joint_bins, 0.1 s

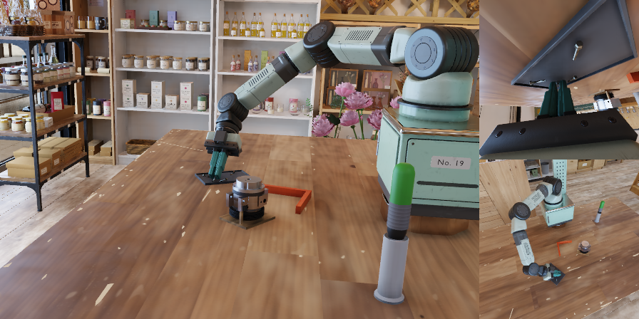R joints 53 86 42 66 -5 56 -116, 523 -189 22, 12 69 -72, -99 17 0, 6. Camera 312 1167 430, 10 -96 -26, -99 -11 3

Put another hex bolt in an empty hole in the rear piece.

128 119 127 139 128 121 134 14
